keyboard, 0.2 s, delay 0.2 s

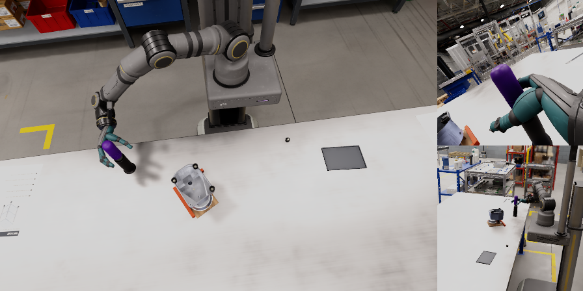R -365 727 345, 76 30 -58, -60 -1 -80, 72, tips 13 -3 105, 18 81 105, 3 81 105. Base. Camera 870, -4 89 46, 100 4 0

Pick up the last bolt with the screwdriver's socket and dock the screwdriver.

> d3 s2 x8 thumb 0 -2 0 index 0 1 0 middle 0 2 0
